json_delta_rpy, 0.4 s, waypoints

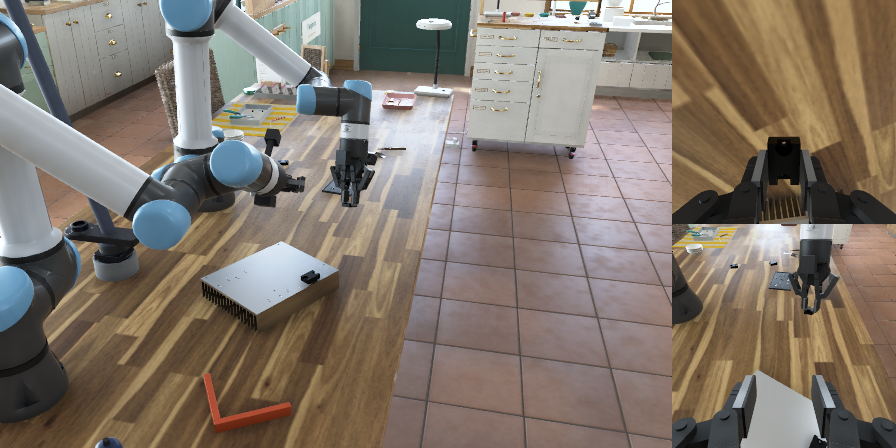R 432 -6 270, 1 86 -51, 100 0 1, 44. L 509 325 108, 1 -34 -94, 90 -41 16, 24. Camera 802 -1122 781, -20 87 -46, 97 22 0

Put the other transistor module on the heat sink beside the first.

{"left": {"position": {"x": -21.1, "y": -86.7, "z": 36.6}, "rotation": {"roll": -15.1, "pitch": 16.6, "yaw": 21.6}, "grip": 0.16}}
